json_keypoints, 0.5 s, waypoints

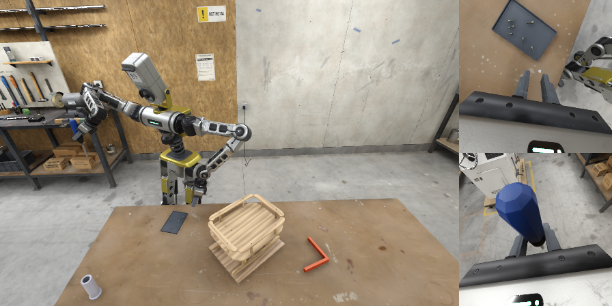R 402 -305 438, 43 -67 -60, -84 -54 0, 32. L 219 318 80, 30 -26 -92, -77 -63 -8, 24. Base. Camera 880 1003 944, -72 -47 -51, -52 85 -4
{"right": {"points": [350.5, -224.4, 510.9, 424.1, -290.8, 438.5, 380.6, -318.8, 438.4]}, "left": {"points": [182.7, 348.8, 190.2, 201.9, 303.9, 78.4, 235.8, 331.8, 81.7]}, "base": [0.0, 0.0, 0.000]}

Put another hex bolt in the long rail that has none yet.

{"right": {"points": [350.4, -224.1, 511.1, 419.8, -293.2, 438.7, 384.6, -315.8, 438.6]}, "left": {"points": [247.9, 305.6, 176.8, 215.7, 298.0, 59.8, 239.2, 329.9, 58.0]}}
